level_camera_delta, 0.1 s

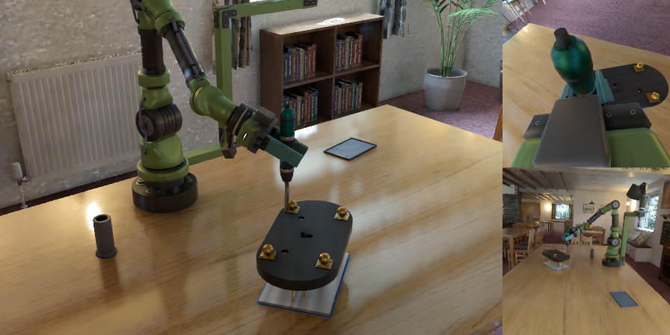R 86 480 1109, 85 45 -28, -32 0 -95, 35. Camera 718, -1 42 91, 100 2 0

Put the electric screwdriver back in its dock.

R494491499500500500465
